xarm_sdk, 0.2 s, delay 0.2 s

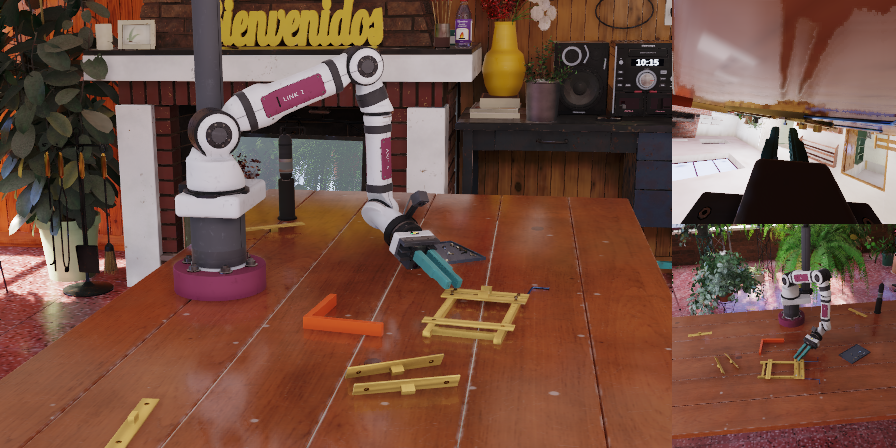R 425 -9 35, 62 -70 -34, 73 68 -8, 13. Camera 556 -1611 514, -20 95 -23, 98 20 -1
arm.set_servo_cartesian([424.5, -8.6, 35.1, -166.5, 69.3, 145.7])
arm.set_gripper_position(140)

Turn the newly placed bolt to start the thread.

arm.set_servo_cartesian([427.0, -13.3, 41.6, -170.3, 48.8, 146.5])
arm.set_gripper_position(229)
